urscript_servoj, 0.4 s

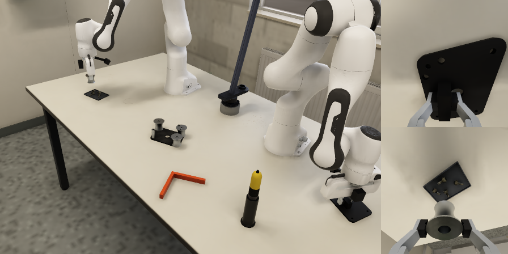R joints -26 9 -3 145 2 25 -9, 465 -581 118, 1 0 -100, 36 93 1, 49. L joints -51 20 -10 156 40 6 -40, 184 709 21, 0 0 -100, -87 49 0, 16. Camera 1164 945 818, -58 -62 -53, -74 67 4
servoj([-0.4500, 0.1570, -0.0480, 2.5316, 0.0342, 0.4438, -0.1597]) # right
rq_move(98) # right
servoj([-0.8910, 0.3490, -0.1805, 2.7196, 0.7034, 0.0969, -0.6958]) # left
rq_move(205) # left

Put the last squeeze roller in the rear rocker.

servoj([-0.3404, 0.0233, 0.0459, 2.6596, 0.0222, 0.4565, -0.1509]) # right
rq_move(130) # right
servoj([-0.8808, 0.3491, -0.1907, 2.7191, 0.6964, 0.1006, -0.6872]) # left
rq_move(255) # left
